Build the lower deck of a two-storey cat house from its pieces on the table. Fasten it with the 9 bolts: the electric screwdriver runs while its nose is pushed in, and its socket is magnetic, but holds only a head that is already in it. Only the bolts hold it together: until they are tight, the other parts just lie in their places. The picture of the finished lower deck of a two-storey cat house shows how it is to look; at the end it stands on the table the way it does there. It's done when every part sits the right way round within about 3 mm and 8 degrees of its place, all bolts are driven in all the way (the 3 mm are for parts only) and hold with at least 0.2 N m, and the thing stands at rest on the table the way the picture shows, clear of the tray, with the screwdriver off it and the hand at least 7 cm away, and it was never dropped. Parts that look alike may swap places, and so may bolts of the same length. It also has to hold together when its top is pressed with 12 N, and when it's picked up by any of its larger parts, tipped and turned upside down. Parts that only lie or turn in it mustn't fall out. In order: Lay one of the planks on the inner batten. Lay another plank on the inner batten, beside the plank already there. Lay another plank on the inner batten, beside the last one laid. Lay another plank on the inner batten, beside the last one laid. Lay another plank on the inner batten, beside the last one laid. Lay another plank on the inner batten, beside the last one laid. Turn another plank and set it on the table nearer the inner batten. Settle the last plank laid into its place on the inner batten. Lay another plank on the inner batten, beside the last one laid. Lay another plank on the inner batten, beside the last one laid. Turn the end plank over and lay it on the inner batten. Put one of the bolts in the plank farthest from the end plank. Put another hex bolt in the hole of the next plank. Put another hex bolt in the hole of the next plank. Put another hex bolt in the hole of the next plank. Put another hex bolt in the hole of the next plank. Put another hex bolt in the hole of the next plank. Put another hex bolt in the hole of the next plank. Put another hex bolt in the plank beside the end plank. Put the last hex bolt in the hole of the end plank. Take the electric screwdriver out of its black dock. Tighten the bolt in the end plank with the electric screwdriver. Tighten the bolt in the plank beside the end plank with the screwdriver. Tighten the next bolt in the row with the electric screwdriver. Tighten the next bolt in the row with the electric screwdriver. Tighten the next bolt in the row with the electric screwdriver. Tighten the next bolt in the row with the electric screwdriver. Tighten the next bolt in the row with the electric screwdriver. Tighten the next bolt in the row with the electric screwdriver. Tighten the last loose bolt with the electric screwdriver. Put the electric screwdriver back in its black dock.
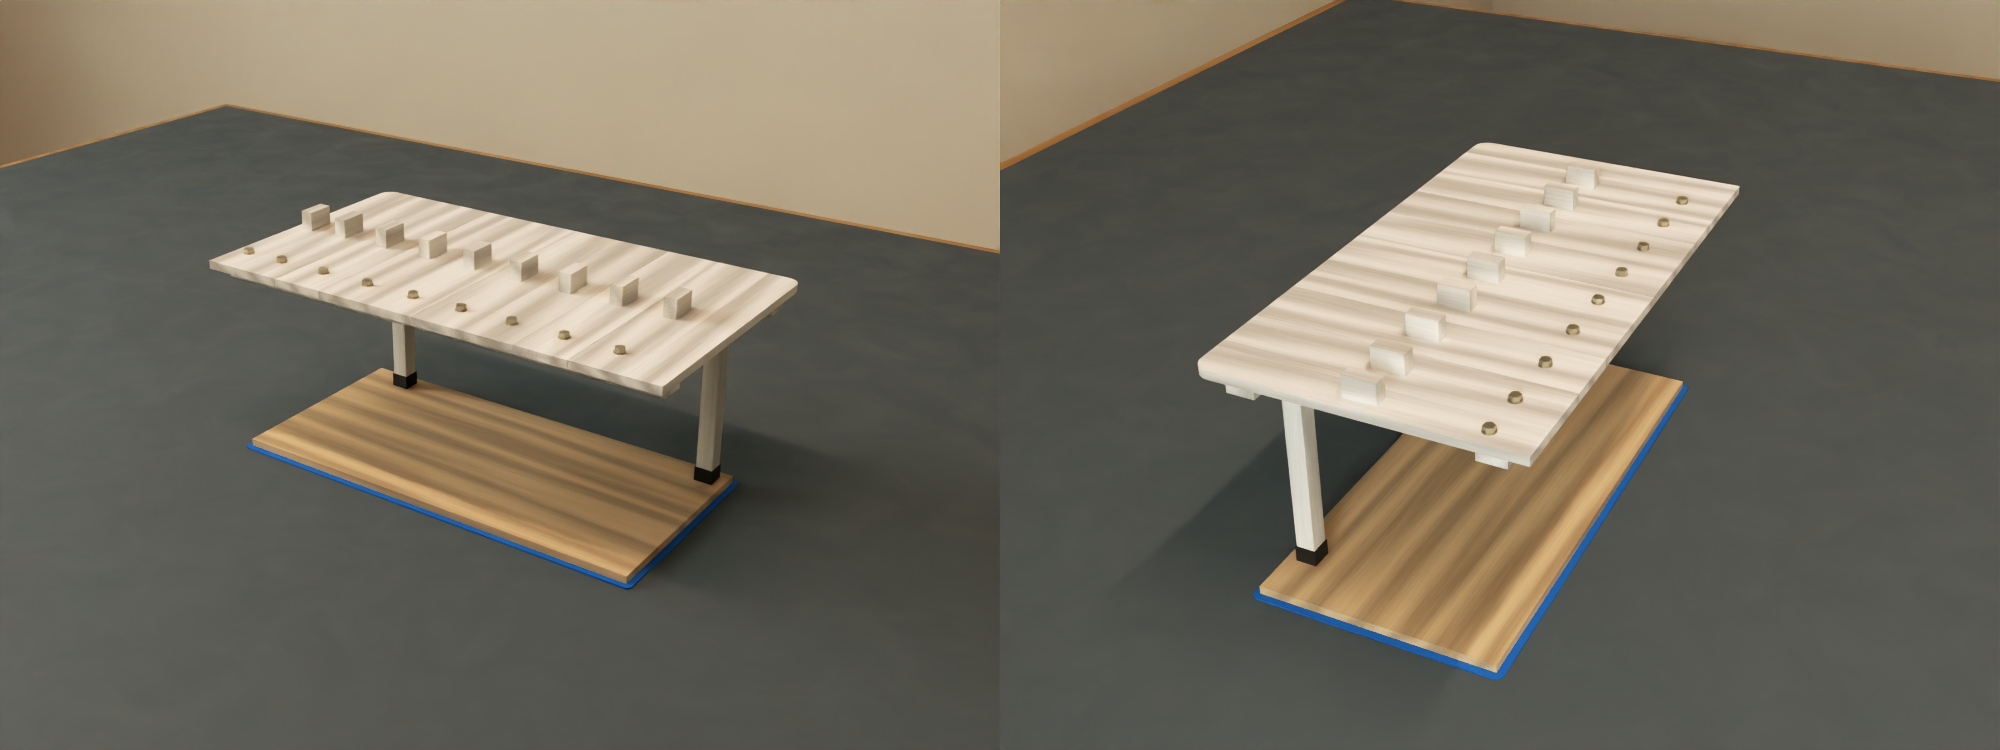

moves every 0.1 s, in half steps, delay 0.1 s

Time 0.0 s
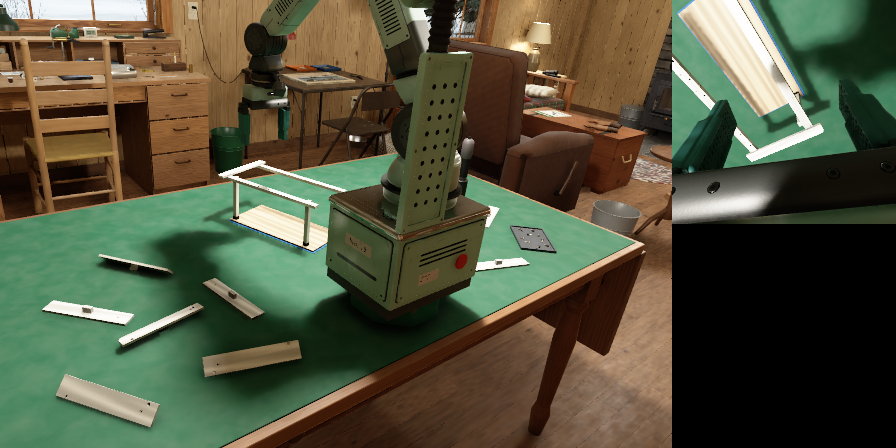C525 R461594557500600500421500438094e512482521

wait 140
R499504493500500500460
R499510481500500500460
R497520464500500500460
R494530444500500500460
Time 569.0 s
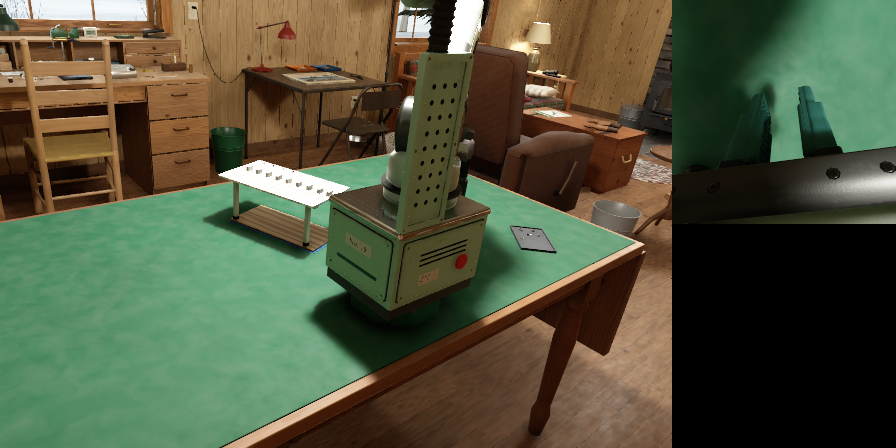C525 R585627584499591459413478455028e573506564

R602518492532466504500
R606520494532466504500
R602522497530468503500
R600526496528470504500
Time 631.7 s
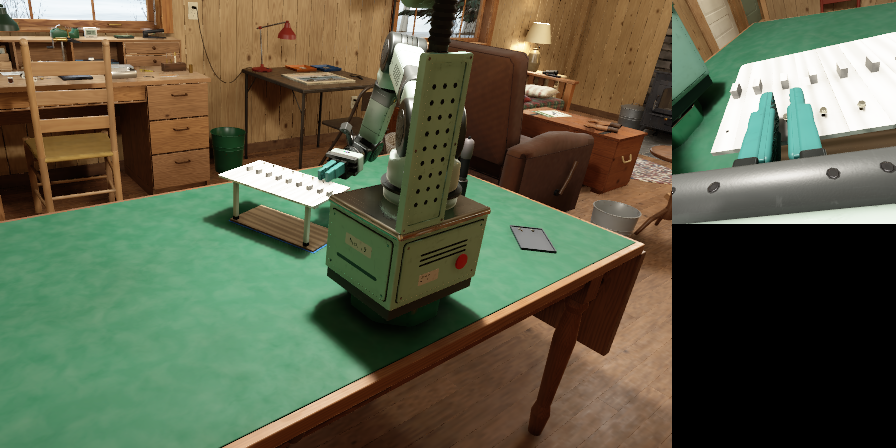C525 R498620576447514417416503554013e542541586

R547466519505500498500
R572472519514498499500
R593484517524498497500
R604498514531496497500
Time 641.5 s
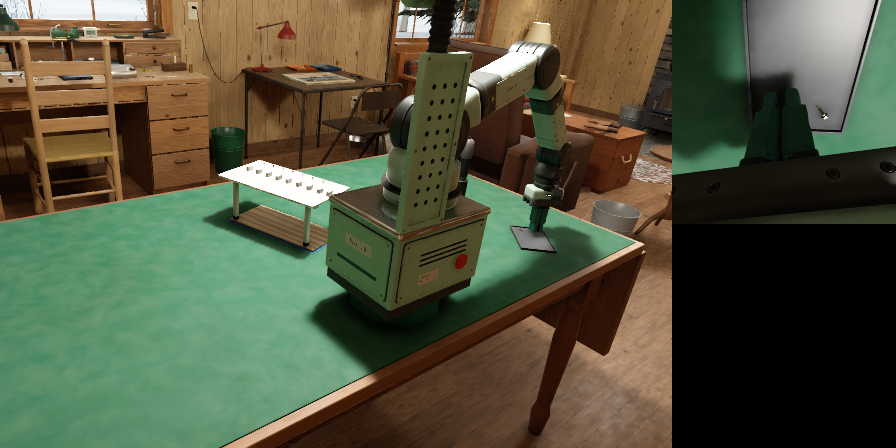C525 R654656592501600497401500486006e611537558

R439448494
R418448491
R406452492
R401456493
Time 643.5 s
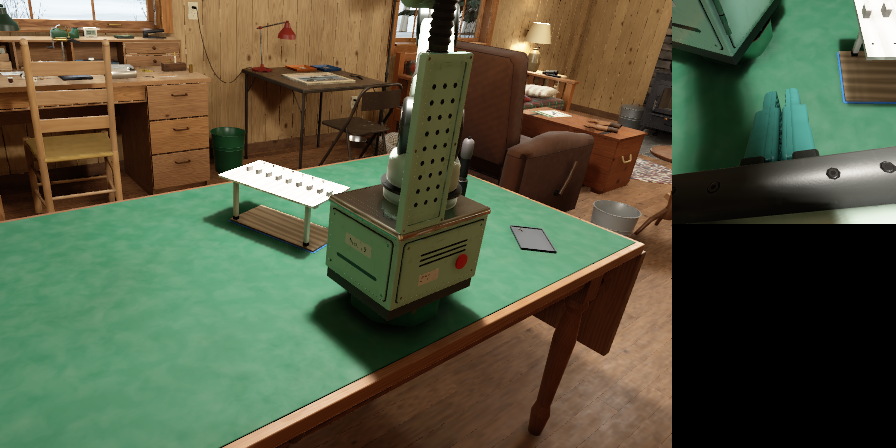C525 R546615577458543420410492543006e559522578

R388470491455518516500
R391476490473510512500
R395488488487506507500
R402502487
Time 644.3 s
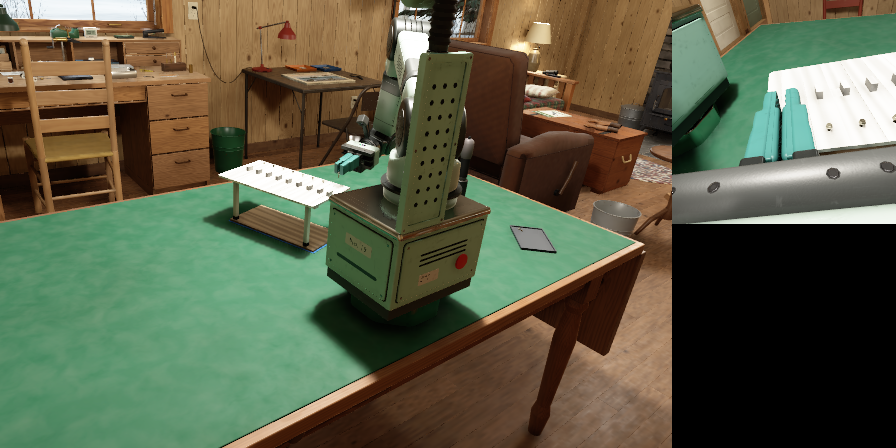C525 R507614572446514417416498554006e544532584

R492520498
R498512499
hold
R500502500
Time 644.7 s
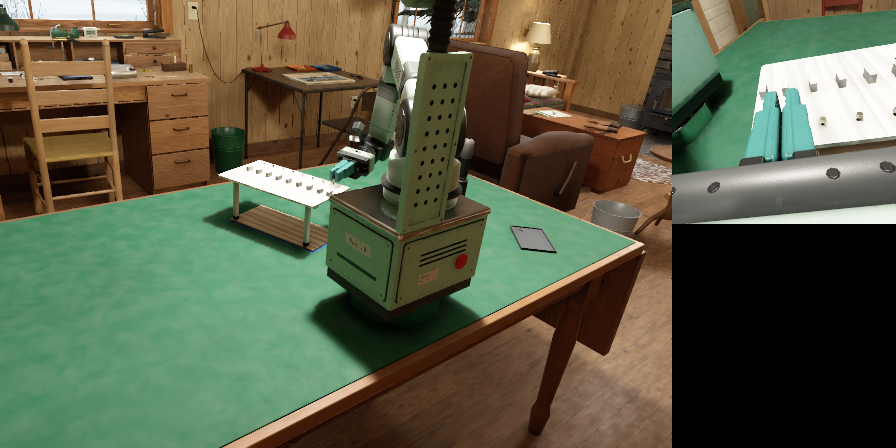C525 R505618571446515417416498554006e542536585

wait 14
R501504498
R501506498
hold
R500502500
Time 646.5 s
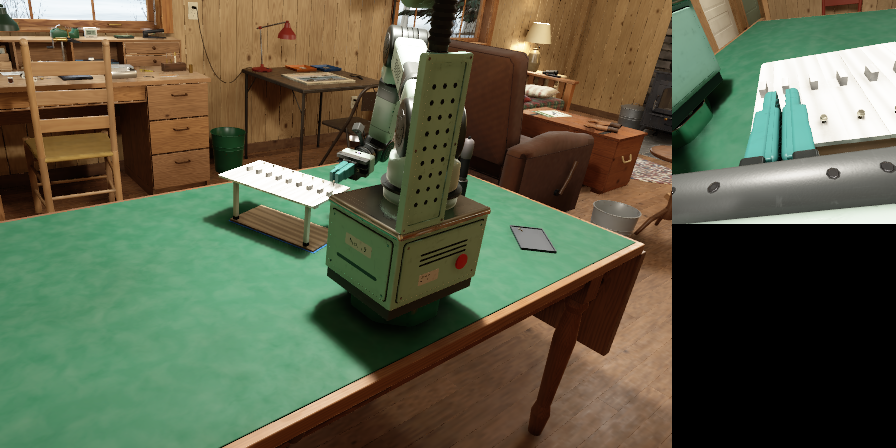C525 R505619571446515417416498554006e542537585

R500502500
R500502500
R499502502
R498502499
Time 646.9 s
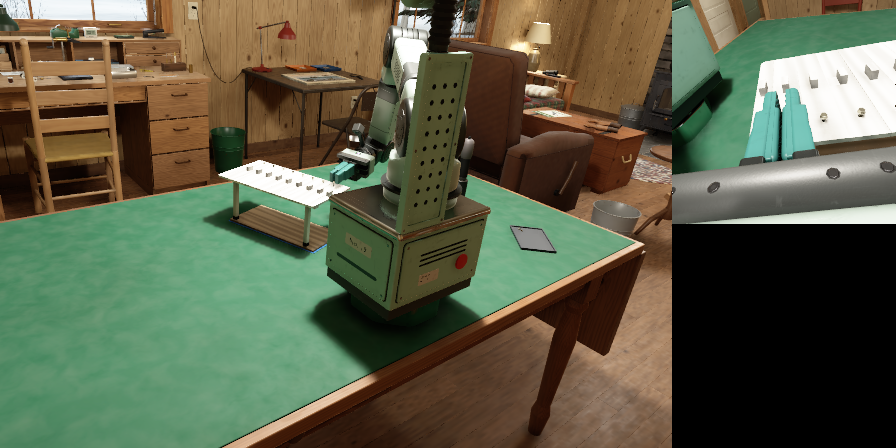C525 R505619571446515417416498554006e542537585

hold
R501502498
R500502500
R500504500
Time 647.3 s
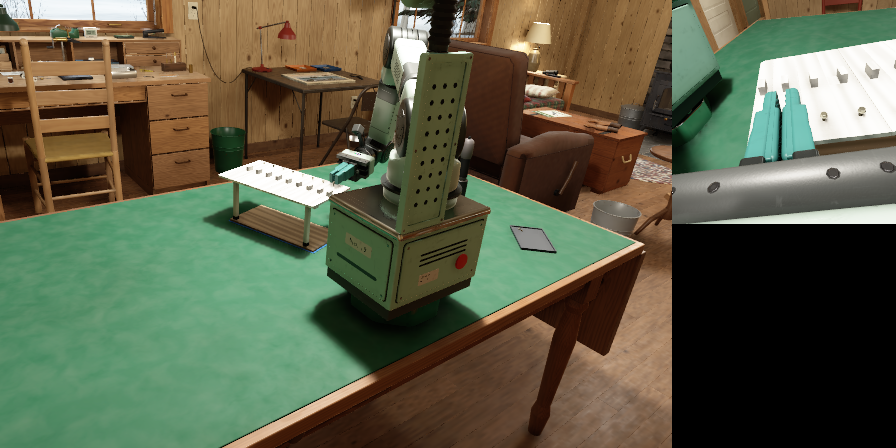C525 R505620571446515417416498554006e542537585

R500504500
R500506500
R500506500
R500504500
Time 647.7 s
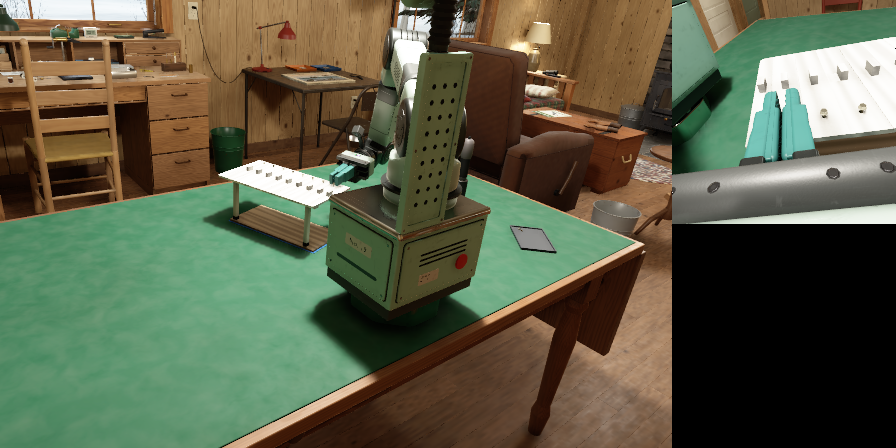C525 R505621571446515417416498554006e542538585

hold
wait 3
Re512502502
hold
hold
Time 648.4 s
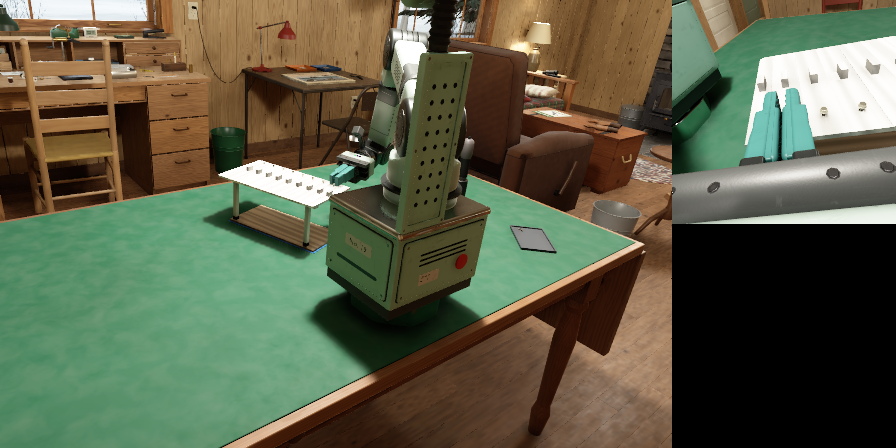C525 R505621571446515417416498554006e543539586

hold
hold
hold
hold
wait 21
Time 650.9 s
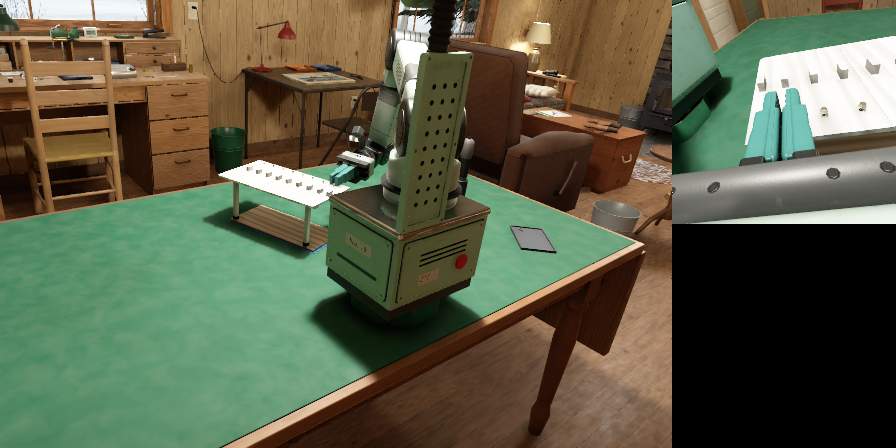C525 R505621571446515417416498554006e544539586

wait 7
R498502499500500500514
R498502499500500500507
hold
R500500500
R502496501500500500515
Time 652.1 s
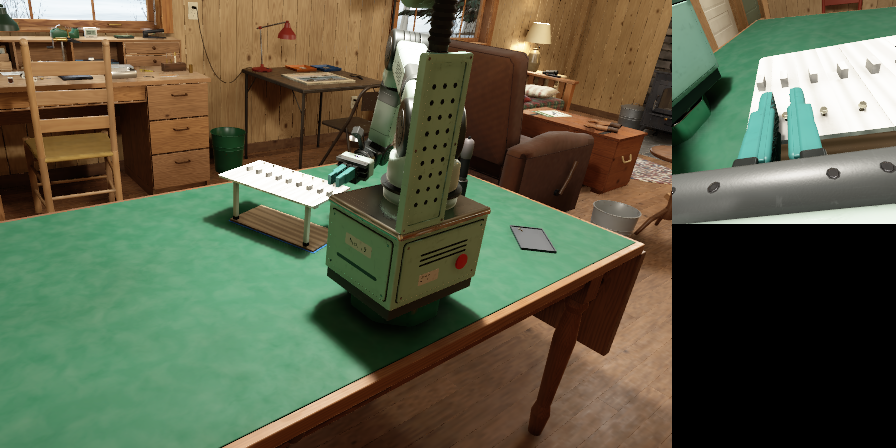C525 R505621571446514417416498554013e544539586

R505486507
R514474512
R536464522502502496500
R558466527503506490500
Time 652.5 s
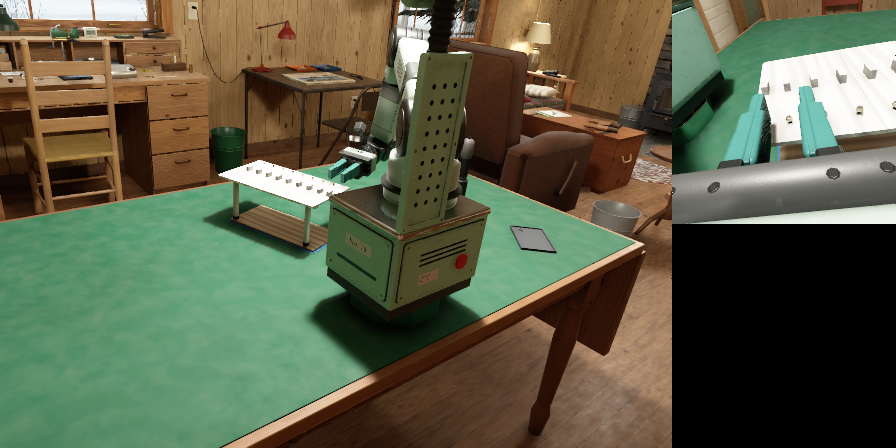C525 R507617573446515417416498554028e545537585

R579476530508516477500
R593492526511524467500
R606506524513532459500
R605518521512534457500
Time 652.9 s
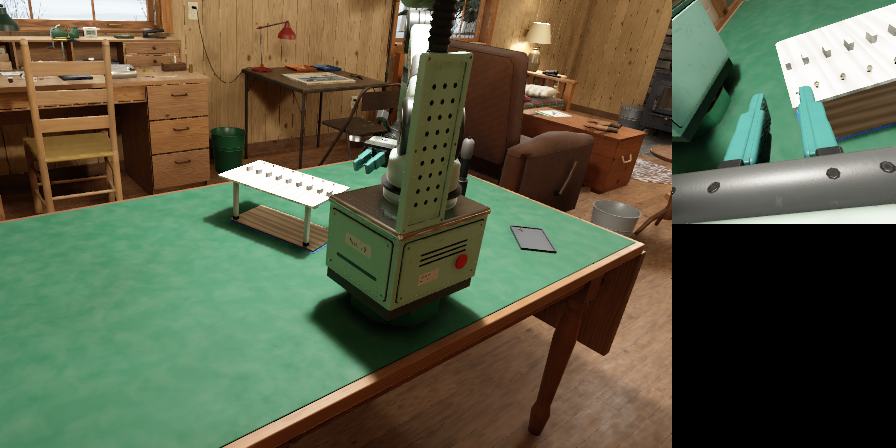C525 R525614579440531427425509566028e552527581

R608524523511538456500
R605526521510540457500
R607526518509544459500
R608526516509546459500
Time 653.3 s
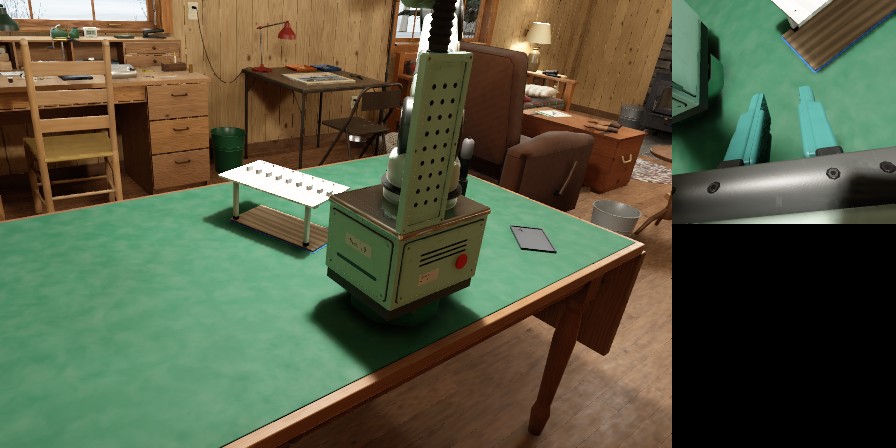C525 R548619584435557449453523585028e561519576

R609524517508548461500
R614522517508550465500
R615520520507550467500
R614520521506550469500
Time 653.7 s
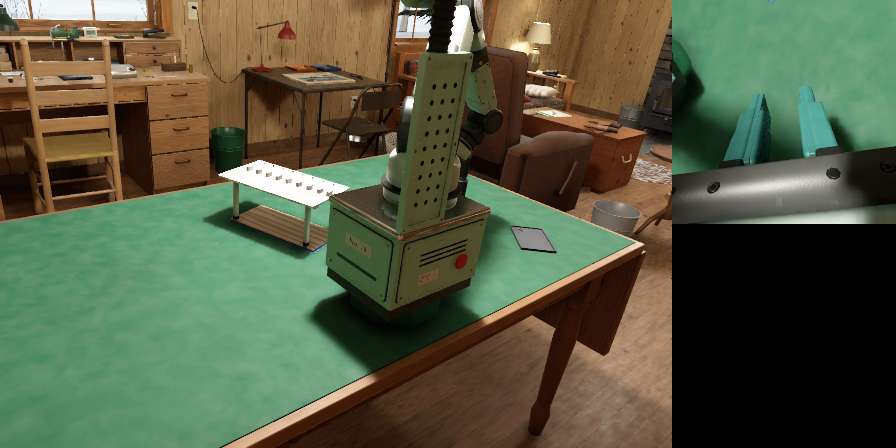C525 R572624587439576476494525597028e568514572

R612518520506552469500
R614518517505554471500
R613518519506554473500
R615520520506556476500
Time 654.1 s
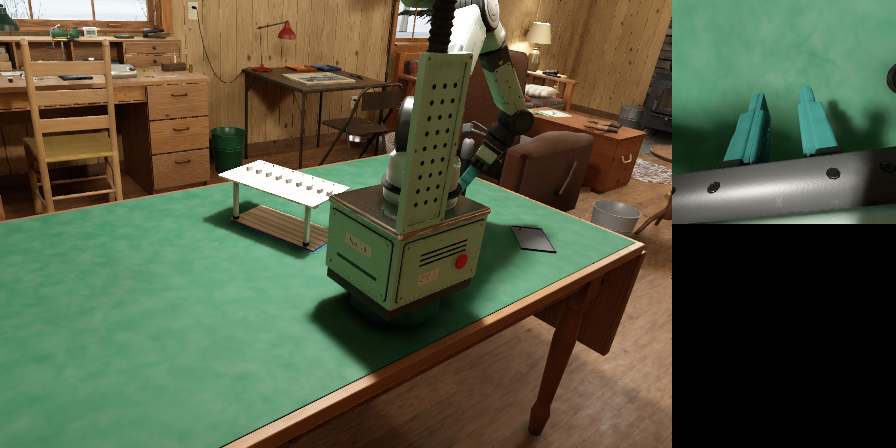C525 R596628592453588500536519591028e576513569

R615522520508558477500
R613526519507556479500
R609534517506550481500
R605542517506542485500
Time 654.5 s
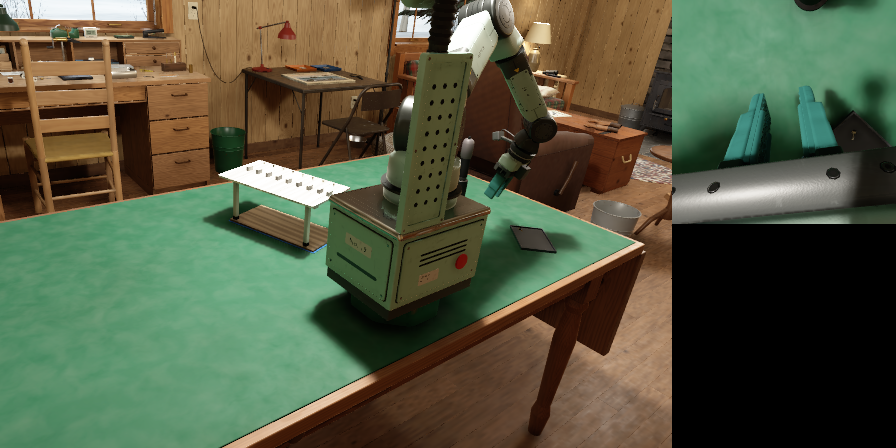C525 R621633596472594520572506569028e584517567

R595548514505528491500
R581552510505514496500
R553550507
R532546504
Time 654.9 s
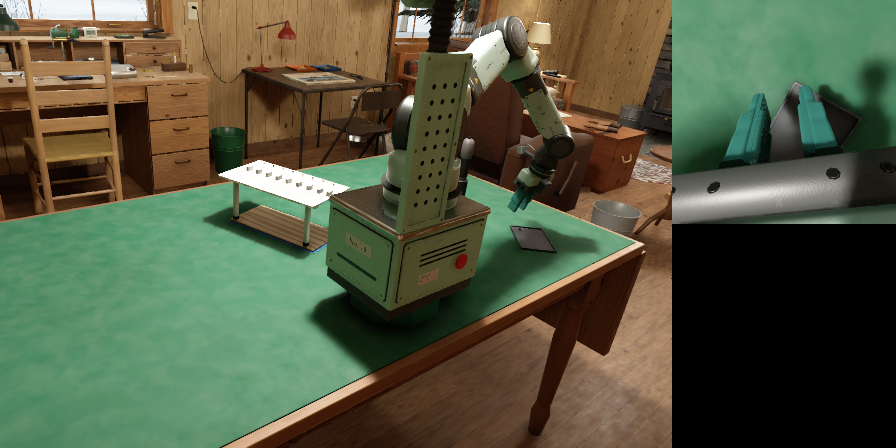C525 R639642598482595527583500555028e594528568

R511532506
R504520505
R501510503
hold
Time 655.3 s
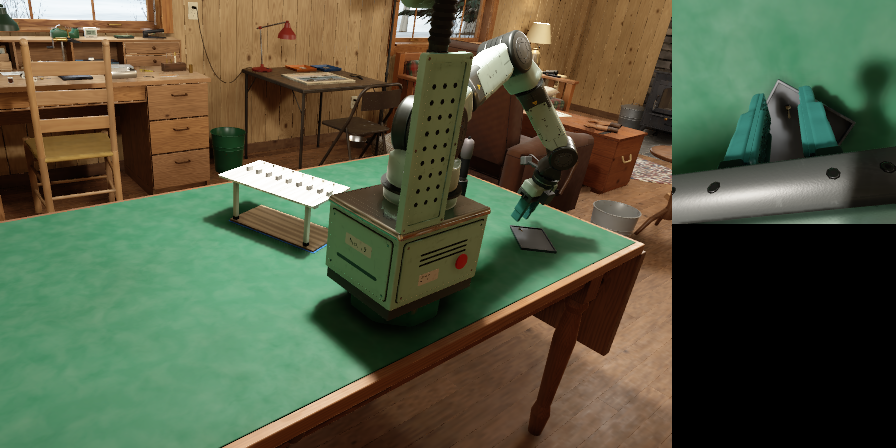C525 R643649599482594528583500555028e599535568

hold
hold
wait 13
R500504500500500500485
R499514502
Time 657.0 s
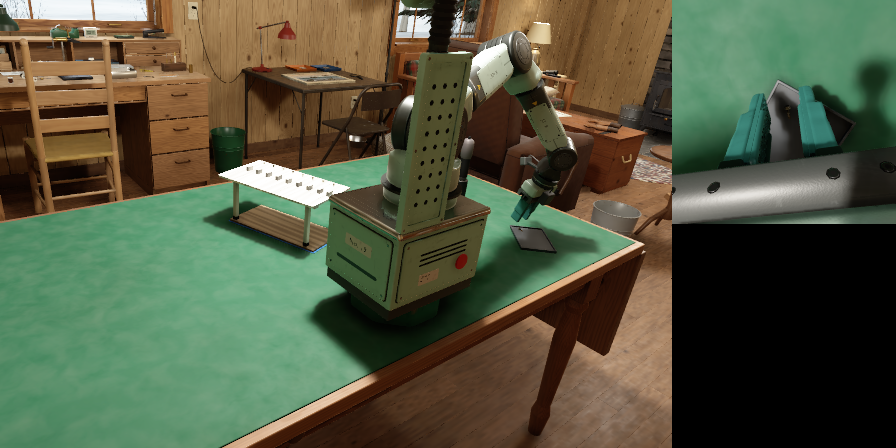C525 R643649599482594528583499555028e599536568

R499524502
R500530500e502526508
R501526498
R500520500
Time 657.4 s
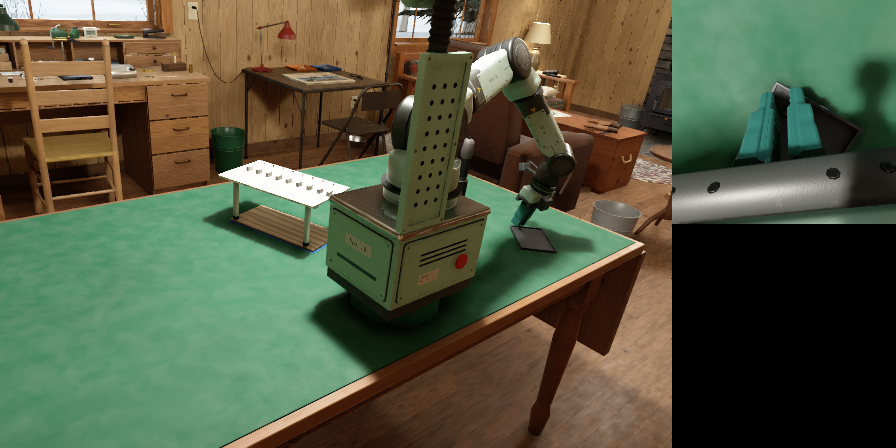C525 R643655599482594528583500555013e599539569

R501510503
R499504502
hold
hold
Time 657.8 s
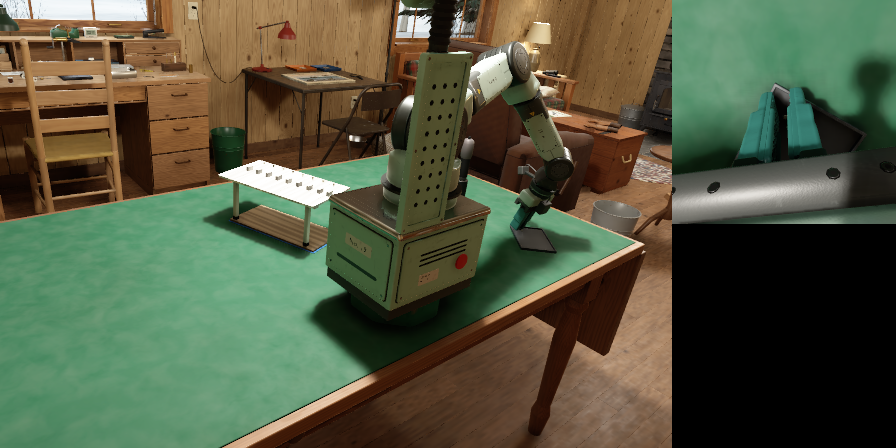C525 R643657599482594528583499555013e600542569

R500500500500500500487
hold
hold
hold
hold
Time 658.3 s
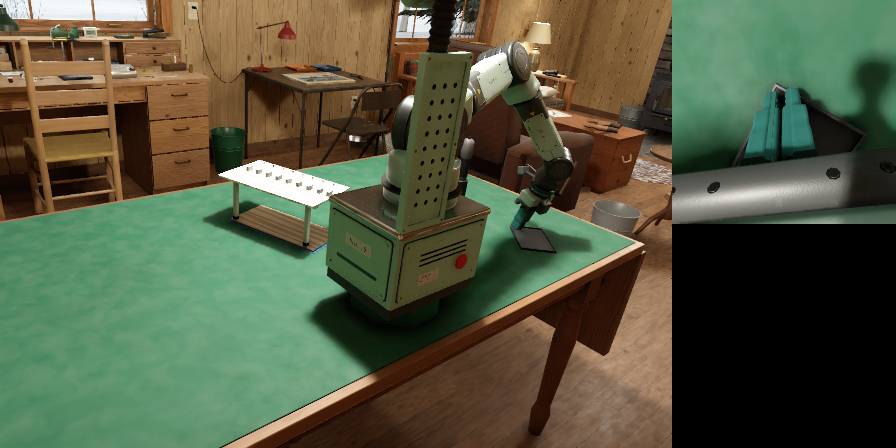C525 R643657599482594528583499555006e600541569

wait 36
R500492500
R498480499
R487464495
R466450491
R444444485
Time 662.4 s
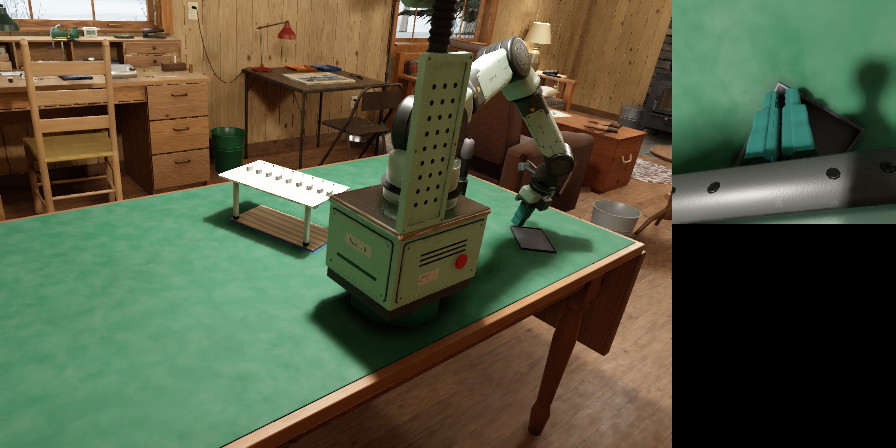C525 R642652599482594528583499555006e598538569

R425446479
R409448475498494504500
R404452472497484510500
R397454468498468517500
